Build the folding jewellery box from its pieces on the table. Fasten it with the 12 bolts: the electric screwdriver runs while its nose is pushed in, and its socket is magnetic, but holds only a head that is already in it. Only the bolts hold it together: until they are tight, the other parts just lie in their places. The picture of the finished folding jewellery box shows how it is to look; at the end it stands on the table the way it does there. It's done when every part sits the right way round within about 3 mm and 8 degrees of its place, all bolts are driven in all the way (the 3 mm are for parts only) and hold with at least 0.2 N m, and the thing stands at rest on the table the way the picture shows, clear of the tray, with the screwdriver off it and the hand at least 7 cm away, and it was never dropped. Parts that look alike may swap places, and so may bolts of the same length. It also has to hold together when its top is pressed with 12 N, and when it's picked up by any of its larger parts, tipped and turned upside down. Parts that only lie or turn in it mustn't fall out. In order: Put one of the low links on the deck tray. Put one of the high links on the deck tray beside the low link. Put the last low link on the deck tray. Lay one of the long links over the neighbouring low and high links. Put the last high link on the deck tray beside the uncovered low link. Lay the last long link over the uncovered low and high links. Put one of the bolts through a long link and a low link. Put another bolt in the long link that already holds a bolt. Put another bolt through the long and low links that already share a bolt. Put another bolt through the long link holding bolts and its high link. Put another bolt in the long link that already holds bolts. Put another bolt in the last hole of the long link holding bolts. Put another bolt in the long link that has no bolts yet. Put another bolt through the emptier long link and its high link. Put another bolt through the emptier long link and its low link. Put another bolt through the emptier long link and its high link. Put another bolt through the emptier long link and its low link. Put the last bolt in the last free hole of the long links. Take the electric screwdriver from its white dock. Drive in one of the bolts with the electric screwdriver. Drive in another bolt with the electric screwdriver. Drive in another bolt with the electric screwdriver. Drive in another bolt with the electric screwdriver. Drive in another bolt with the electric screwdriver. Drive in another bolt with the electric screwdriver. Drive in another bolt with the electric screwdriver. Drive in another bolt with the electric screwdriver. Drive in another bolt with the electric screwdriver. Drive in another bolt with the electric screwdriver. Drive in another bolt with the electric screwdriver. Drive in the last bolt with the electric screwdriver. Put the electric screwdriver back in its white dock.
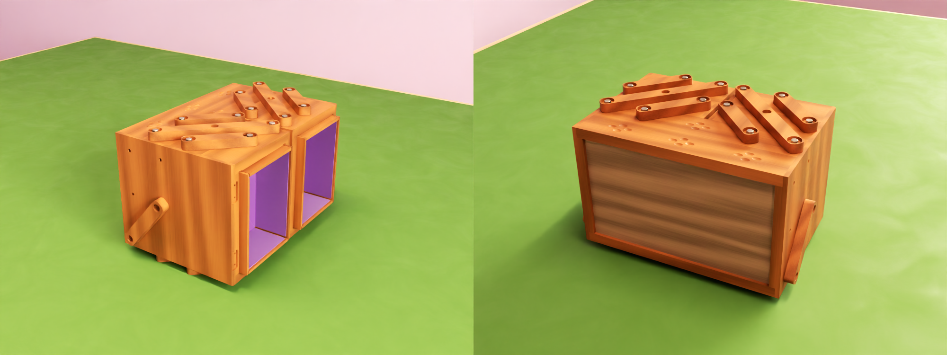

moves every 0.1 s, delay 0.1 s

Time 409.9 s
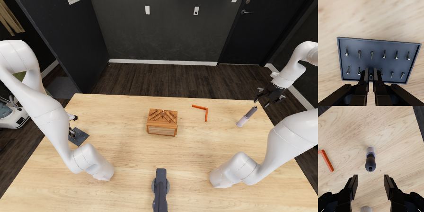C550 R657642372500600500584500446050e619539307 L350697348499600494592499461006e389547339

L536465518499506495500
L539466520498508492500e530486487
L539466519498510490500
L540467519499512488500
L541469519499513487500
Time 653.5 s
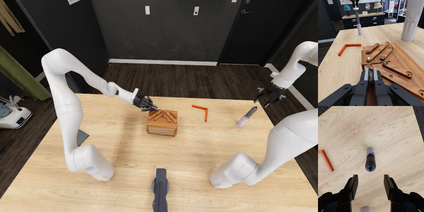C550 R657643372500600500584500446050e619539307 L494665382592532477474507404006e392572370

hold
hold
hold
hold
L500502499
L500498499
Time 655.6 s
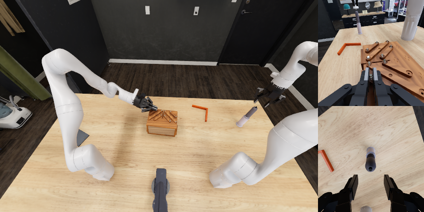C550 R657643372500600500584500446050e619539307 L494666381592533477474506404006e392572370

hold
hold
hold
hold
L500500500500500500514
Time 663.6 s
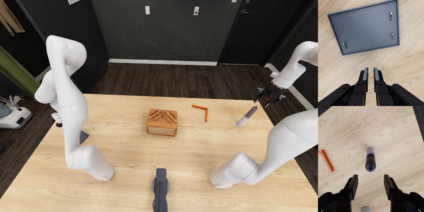C550 R656643372500600500584500446050e619539307 L356690364499600505416497554010e414557361

L462509491502483504500
L468509493501491502500e478514510
L479509497501496501500
L491509498
L497505500
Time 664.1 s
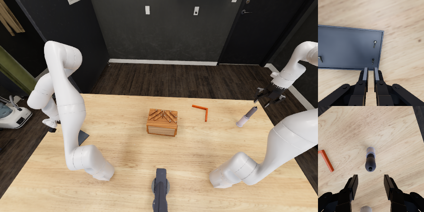C550 R657643372500600500584500446050e619539307 L342695361495600506408493538010e404563366

hold
hold
hold
hold
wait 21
L499501499500501501500
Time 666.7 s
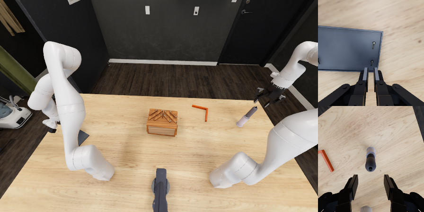C550 R656643372500600500584500446050e619539307 L342696360494600506408493538010e404563366

L497502496500502504500
L496504494500503506500
L495507493500503506500
L496509494500502505500
L497509495500501503500
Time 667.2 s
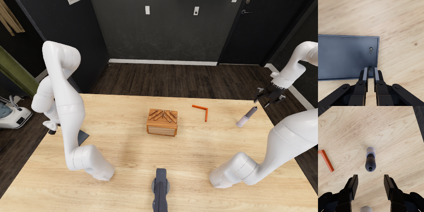C550 R657643372500600500584500446050e619539307 L340699358486599507411485542010e403563365

L500508498
L499507499
L500505501500499498500
L501502500500495494500
L502501499500493492500
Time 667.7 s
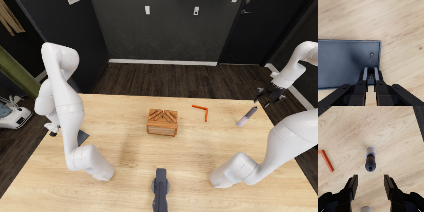C550 R657643372500600500584500446050e619539307 L340702357489599506409487540010e400565366

L502503497500496494500
L501503498
L501503498499500499500
hold
L501503498499500500490
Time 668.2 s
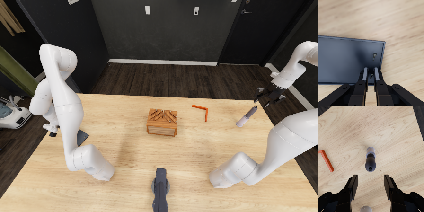C550 R656643372500600500584500446050e619539307 L340702357494600506407492536010e398566367

hold
L501503498
hold
hold
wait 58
L502498500
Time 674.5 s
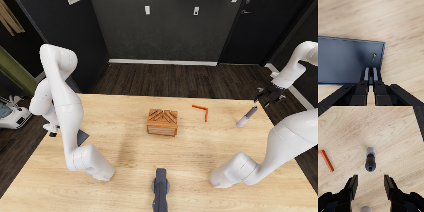C550 R656643372500600500584500446050e619539307 L340702357494600506407492536006e398566367

L503491500
L510479505500503499500
L520470510499507498500
L529468514498514497500
L533469514498522495500
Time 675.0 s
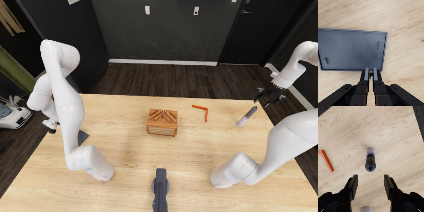C550 R656643372500600500584500446050e619539307 L348691360497600505411495546006e408558362

L532473513498526493500
L528478511498528493500
L525482509499529492500
L525484508501528492500e500491489
L525485507502528492500
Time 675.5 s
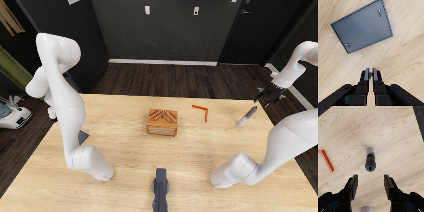C550 R657643372500600500584500446050e619539307 L363679365511599502444504583006e414551353

L526486507502528492500
L526486506503527492500
L528488506503527491500
L528490505504527491500
L529491504505527491500
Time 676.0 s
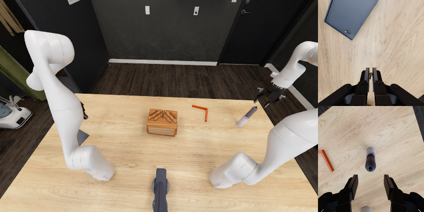C550 R656643372500600500584500446050e619539307 L377673369526597498493504600006e413546347

L529491504507526491500
L530493505507526491500
L530494504507525490500
L529495503508525490500
L529496502510525490500
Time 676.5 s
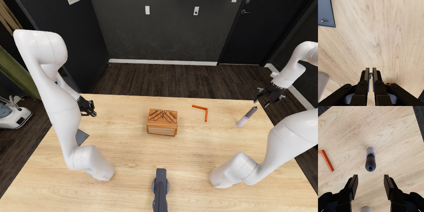C550 R657643372500600500584500446050e619539307 L393669371540592495540488591006e411544343

L530496502510525490500
L531496503510524490500
L531497503511524490500
L531497501512524489500
L531498500513523489500e497502502
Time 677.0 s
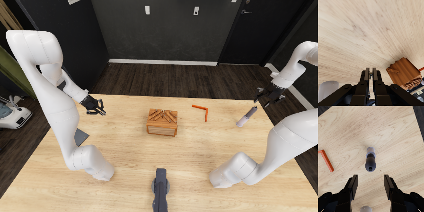C550 R657643372500600500584500446050e619539307 L409667372553585491571462560006e408544341

L530499500513522489500
L529500501513522489500
L528500501514521489500
L528499502515520489500
L528499502515519489500
